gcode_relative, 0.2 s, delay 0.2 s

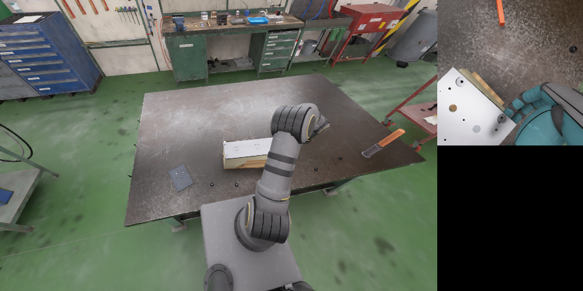R 372 -264 925, 12 75 -65, -10 -64 -76, 39, tips 13 12 104, 18 63 105, 3 65 105. Base. Camera 12 144 1551, 58 -12 -81, -20 -98 0

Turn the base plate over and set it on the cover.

G91 G1 X-1.4 Y-7.5 Z-0.6 A0.7 B0.3 C0.0 S41.4
M100 (thumb) -0.1 1.1 0.0
M100 (index) 0.1 1.4 0.5
M100 (middle) 0.0 0.9 0.5
